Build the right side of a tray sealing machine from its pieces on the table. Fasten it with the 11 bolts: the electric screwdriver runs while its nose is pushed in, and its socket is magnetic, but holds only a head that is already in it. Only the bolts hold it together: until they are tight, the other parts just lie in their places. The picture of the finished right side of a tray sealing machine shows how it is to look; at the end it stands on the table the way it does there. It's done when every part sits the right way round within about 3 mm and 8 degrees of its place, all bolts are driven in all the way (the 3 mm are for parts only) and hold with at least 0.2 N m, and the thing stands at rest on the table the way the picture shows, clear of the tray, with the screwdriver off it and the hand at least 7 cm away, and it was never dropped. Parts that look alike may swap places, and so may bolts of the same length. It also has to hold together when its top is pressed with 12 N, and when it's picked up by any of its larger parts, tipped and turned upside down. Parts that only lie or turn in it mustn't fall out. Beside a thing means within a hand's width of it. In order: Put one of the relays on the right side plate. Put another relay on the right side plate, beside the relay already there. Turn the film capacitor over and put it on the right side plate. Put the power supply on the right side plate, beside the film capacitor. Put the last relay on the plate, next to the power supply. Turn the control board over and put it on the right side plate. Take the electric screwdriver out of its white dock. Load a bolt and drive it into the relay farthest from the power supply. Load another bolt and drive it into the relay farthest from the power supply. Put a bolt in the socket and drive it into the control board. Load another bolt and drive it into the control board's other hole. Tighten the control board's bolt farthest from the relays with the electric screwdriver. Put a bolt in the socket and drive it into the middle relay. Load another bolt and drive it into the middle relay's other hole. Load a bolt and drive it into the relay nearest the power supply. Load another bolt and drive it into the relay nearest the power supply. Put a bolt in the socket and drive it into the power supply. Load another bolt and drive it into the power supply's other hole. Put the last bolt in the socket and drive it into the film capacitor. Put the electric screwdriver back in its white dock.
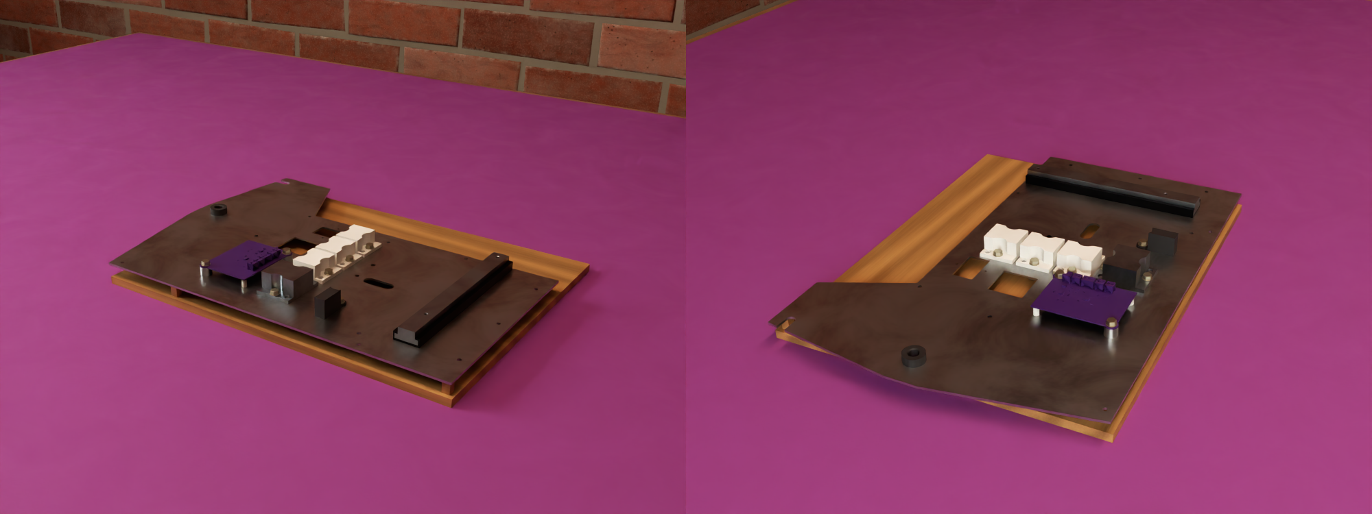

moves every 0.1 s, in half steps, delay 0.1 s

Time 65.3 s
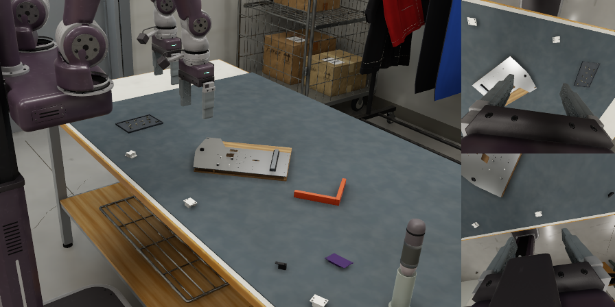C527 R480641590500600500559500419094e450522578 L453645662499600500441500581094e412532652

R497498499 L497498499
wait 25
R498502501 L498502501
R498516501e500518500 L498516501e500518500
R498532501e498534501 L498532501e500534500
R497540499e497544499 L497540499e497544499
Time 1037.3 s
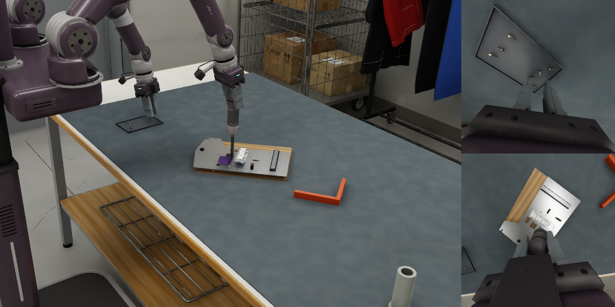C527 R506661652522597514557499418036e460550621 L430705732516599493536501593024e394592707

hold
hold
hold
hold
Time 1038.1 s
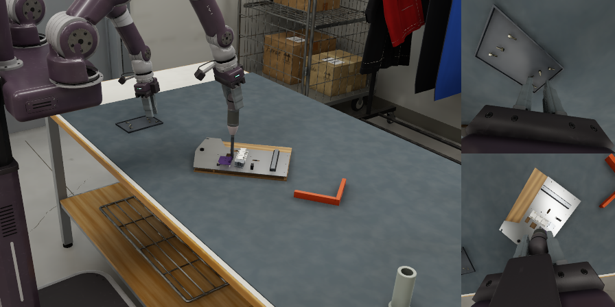C527 R506662652522596514557499418036e460550621 L430705732516599493536501593024e394592707

hold
hold
hold
hold
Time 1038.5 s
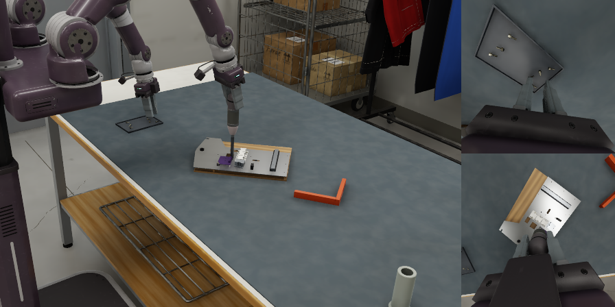C527 R506662652522597514557499418036e460550621 L430705732516599493536501593024e394592707

hold
hold
hold
hold
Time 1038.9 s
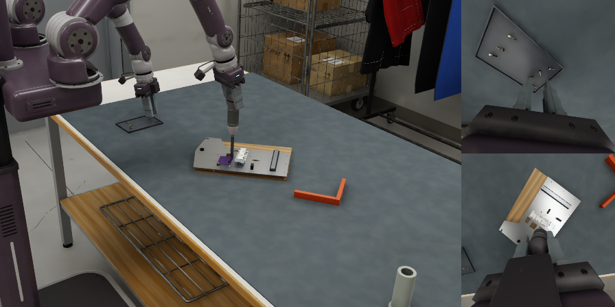C527 R506662652522597514557499418036e460550621 L430705732516599493536501593024e394592707

hold
hold
hold
Re490520493
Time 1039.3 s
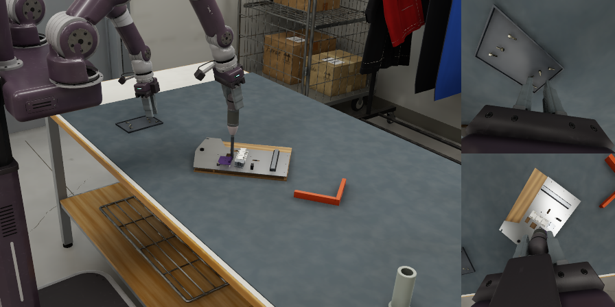C527 R506662652522597514557499418036e460550621 L430705732516599493536501593024e394592707

hold
hold
hold
hold
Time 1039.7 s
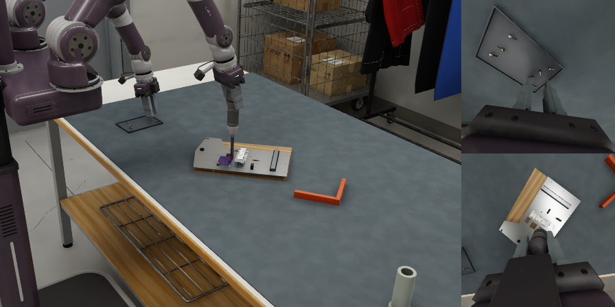C527 R506662652522596514557499418036e458551620 L430705732516599493536501593024e393592707

hold
hold
R498506496500500500509
R498500496
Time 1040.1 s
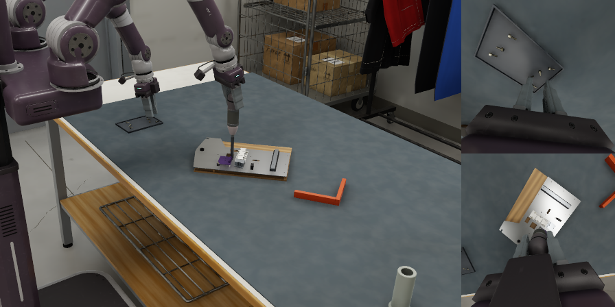C527 R506662652522597514557499418036e458551620 L430705732516599493536501593024e393592707

R498494496
R497490497
hold
R497494499
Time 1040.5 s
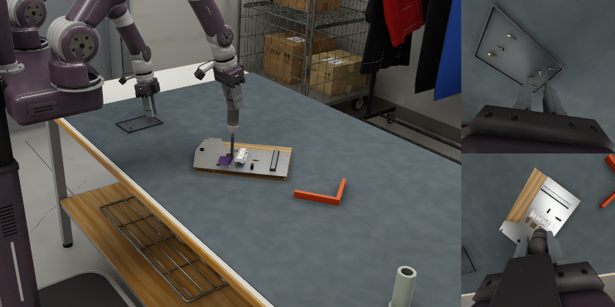C527 R506661652522597514557499418036e458551619 L430706732516599493536501593024e393592707

R499500498
R499504498
R497510497
R499512498
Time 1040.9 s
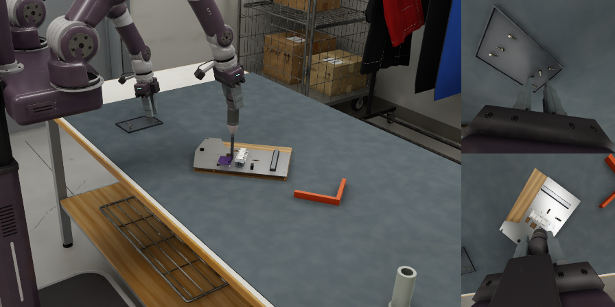C527 R506661652522596514557499418036e458551619 L430705732516599493536501593024e393592707

R499512498
R499512498500500500509
R498506496500500500500
R497504497
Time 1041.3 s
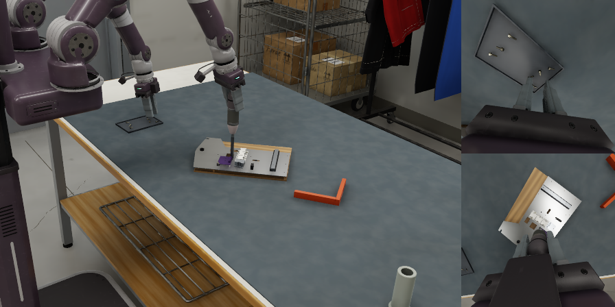C527 R506663652522596514557499418036e459552620 L430706732516599493536501593024e393592707

R497500497
hold
hold
hold
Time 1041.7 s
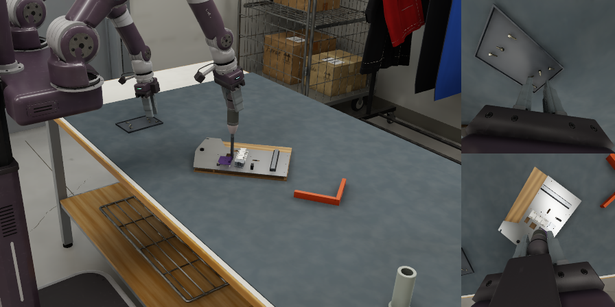C527 R506663652522596514557499418036e459552620 L430705732516599493536501593024e393592707

hold
hold
hold
R499500498500500500490
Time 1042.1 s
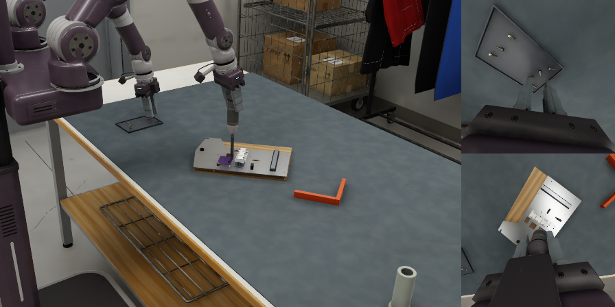C527 R506663652522596514557499418036e459552620 L430705732516599493536501593024e393592707

hold
hold
hold
hold
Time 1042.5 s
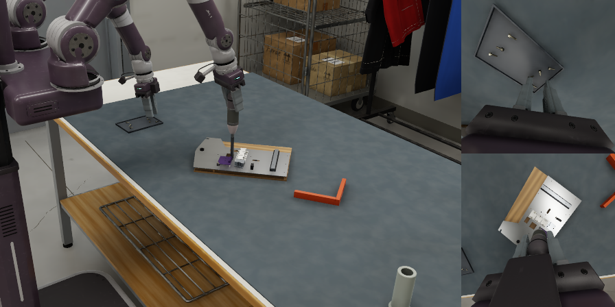C527 R506663652522597514557499418036e459552620 L430705732516599493536501593024e393592707

hold
hold
hold
hold
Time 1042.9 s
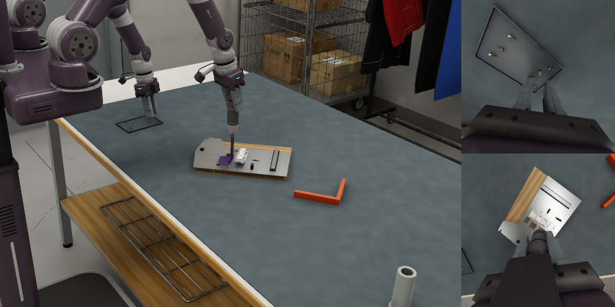C527 R506663652522597514557499418036e459552620 L430705732516599493536501593024e393592707

hold
hold
hold
hold
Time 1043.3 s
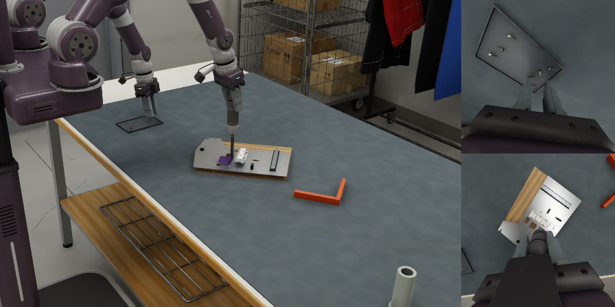C527 R506663652522597514557499418036e459552620 L430705732516599493536501593024e393592707

hold
hold
hold
hold
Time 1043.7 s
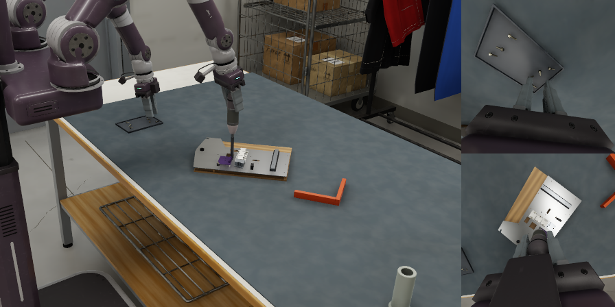C527 R506663652522597514557499418036e459552620 L430705732516599493536501593024e393592707

hold
hold
hold
hold
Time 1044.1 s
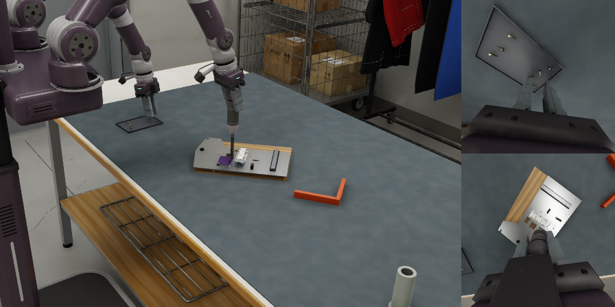C527 R506663652522597514557499418036e459552620 L430705732516599493536501593024e393592707

hold
hold
hold
hold
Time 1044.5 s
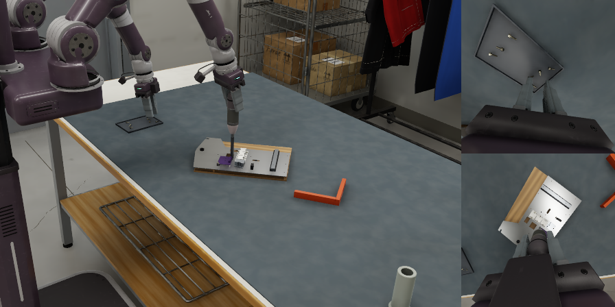C527 R506663652522597514557499418036e459552620 L430705732516599493536501593024e393592707

hold
hold
hold
hold
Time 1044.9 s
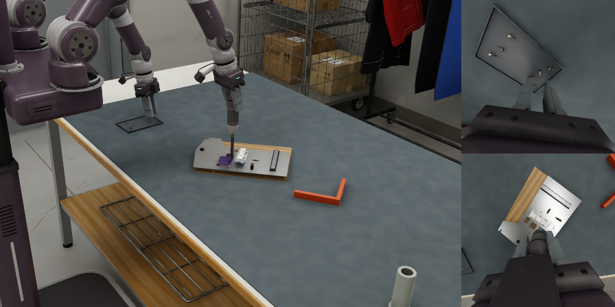C527 R506663652522597514557499418036e459552620 L430706732516599493536501593024e393592707

hold
hold
hold
hold
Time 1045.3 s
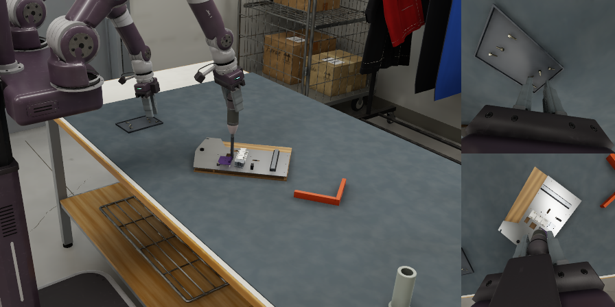C527 R506663652522597514557499418036e459552620 L430705732516599493536501593024e393592707

hold
hold
hold
hold
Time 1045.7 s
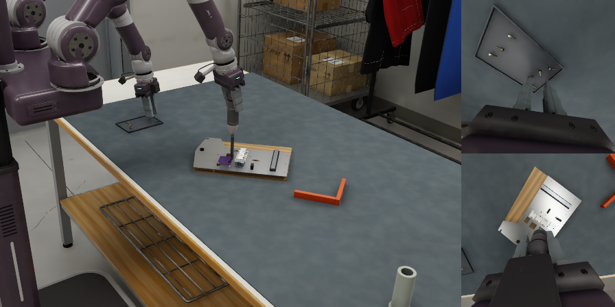C527 R506663652522597514557499418036e459552620 L430705732516599493536501593024e393592707

hold
hold
hold
R497490499
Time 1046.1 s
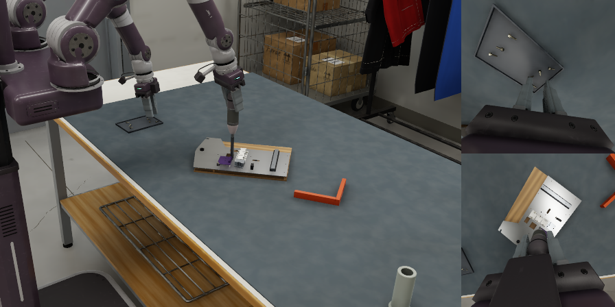C527 R506663652522597514557499418036e459552620 L430706732516599493536501593024e393592707

R497480499
R497466499
R496458495
R480468481500502500500
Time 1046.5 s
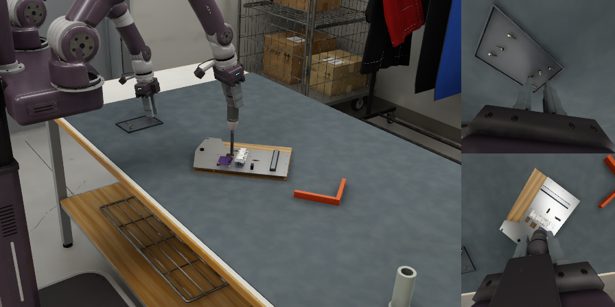C527 R506659652522597514557499418036e457550619 L430706732516599493536501593024e393592707

R457484460500504500500
R450498455500504500500
R456506456
R471512471499502503500
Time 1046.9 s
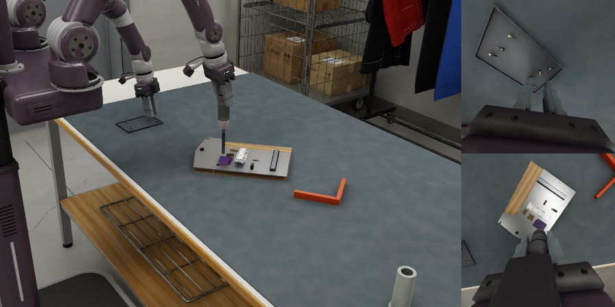C527 R498657644523596514555499417036e453544615 L430705732516599493536501593024e393592707

R487514486
R496510495
hold
hold
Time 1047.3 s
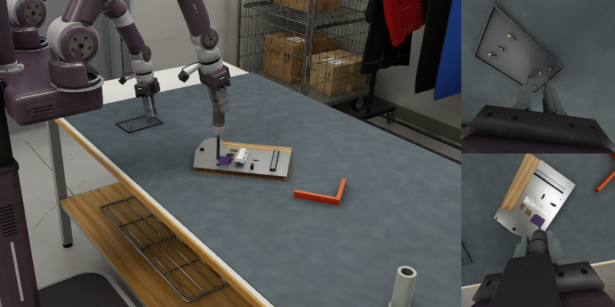C527 R495660641522597513555499416036e453544614 L430706732516599493536501593024e393592707

hold
hold
hold
hold
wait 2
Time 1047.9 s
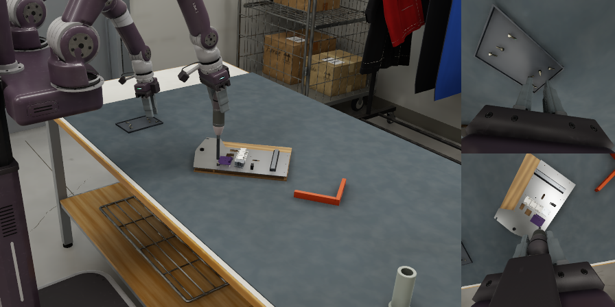C527 R495660641522597513555499416036e453544614 L430706732516599493536501593024e393592707

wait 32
R497500499
R498504496
R498506496
R499504498
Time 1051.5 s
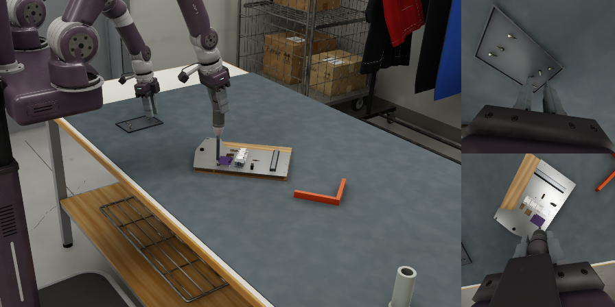C527 R495661641522597513555499416036e454545615 L430706732516599493536501593024e393592707

R499502498
R497502499
R497500499
hold
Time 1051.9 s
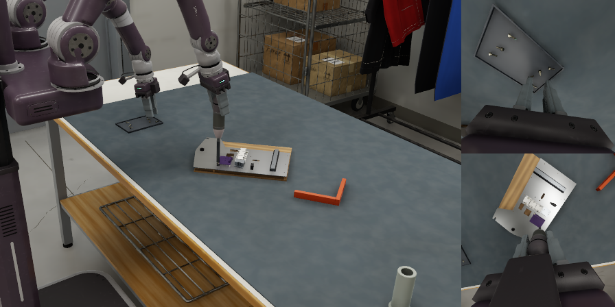C527 R495663641522597513555499416036e455546615 L430706732516599493536501593024e393592707

hold
hold
hold
hold
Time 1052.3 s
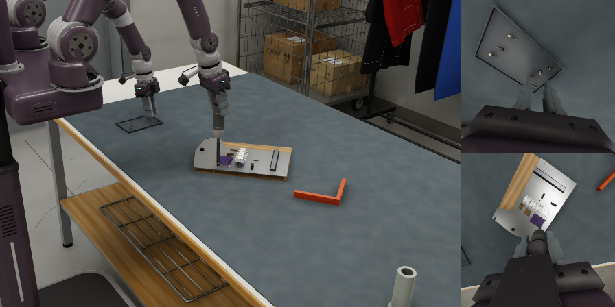C527 R495663641522597513555499416036e455546615 L430706732516599493536501593024e393592707

R499498498
R499502498
R497506499
R497508497
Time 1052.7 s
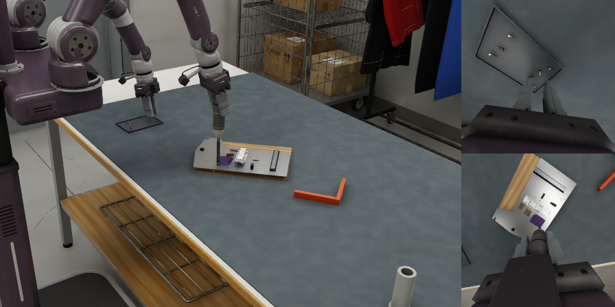C527 R495663641522597513554499416036e455546615 L430705732516599493536501593024e393592707

hold
R497506499
hold
R500504500
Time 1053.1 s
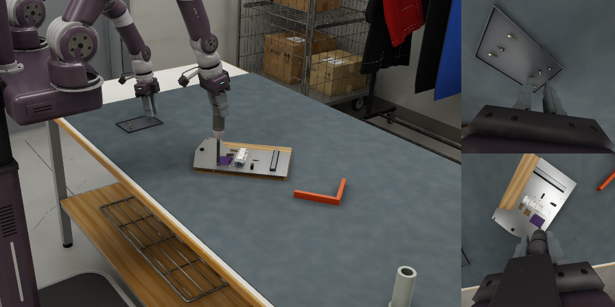C527 R495663641522597513555499416036e455547615 L430705732516599493536501593024e393592707

R500504500
R499506498501500497500
hold
R498504496
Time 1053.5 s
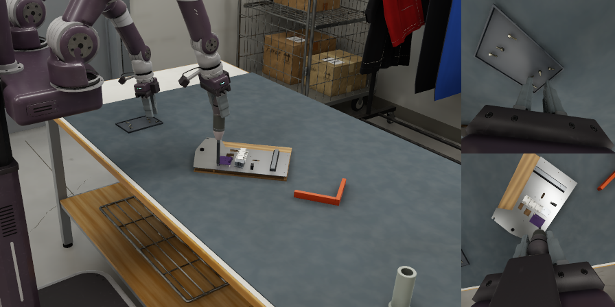C527 R495664641521597513555499416036e455547616 L430705732516599493536501593024e393592707

R498506496
R498506496
hold
R497506497
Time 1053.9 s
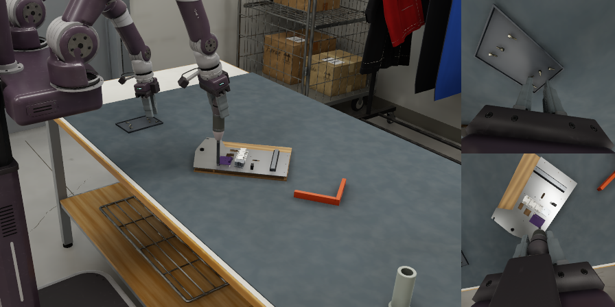C527 R495664641522597513555499416036e455547616 L430706732516599493536501593024e393592707

hold
R499506498
hold
hold
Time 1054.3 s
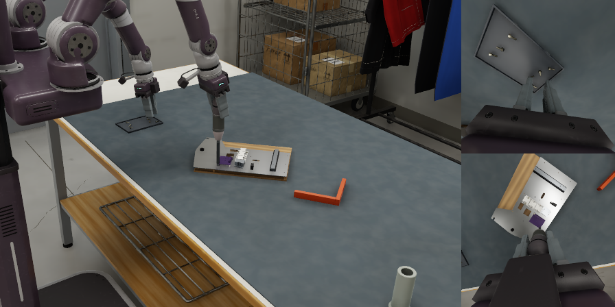C527 R495664641522597513555499416036e455547616 L430705732516599493536501593024e393592707

R499506498
hold
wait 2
R499508498
hold
